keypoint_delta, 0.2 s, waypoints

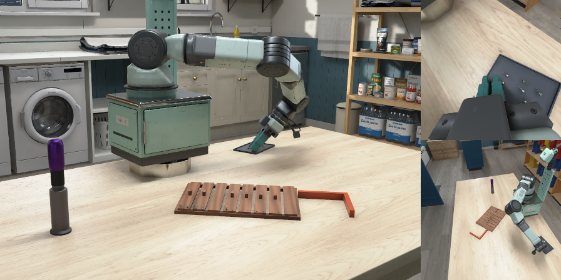R 162 460 1791, -64 77 -6, -9 0 100, 10. Camera 1243, 0 24 97, 100 -1 0

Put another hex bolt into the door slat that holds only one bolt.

R501501500499501510501501490
